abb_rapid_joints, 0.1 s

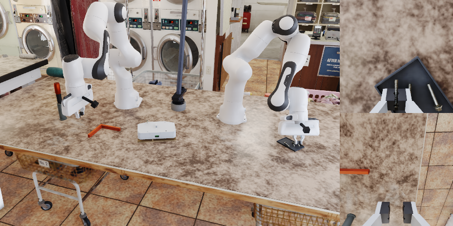R joints 1 12 3 124 -1 44 -84, 620 -321 202, 0 0 -100, 100 -2 0, 17. L joints 63 -37 -137 157 -4 -17 -64, 267 727 28, 44 13 -89, 27 -96 -1, 4. Camera 1658 477 808, -85 -28 -44, -31 95 0
T_ROB_R: MoveAbsJ [0.7,12.0,3.4,123.8,-1.0,44.3,-83.8], vmax, fine, tool0;
T_ROB_R: g_MoveTo 16.5;
T_ROB_L: MoveAbsJ [62.8,-36.6,-137.5,157.0,-3.6,-16.9,-63.9], vmax, fine, tool0;
T_ROB_L: g_MoveTo 3.8;

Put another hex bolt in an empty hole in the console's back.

T_ROB_L: MoveAbsJ [57.8,-32.1,-131.3,158.8,-3.7,-13.0,-60.8], vmax, fine, tool0;
T_ROB_L: g_MoveTo 0.0;
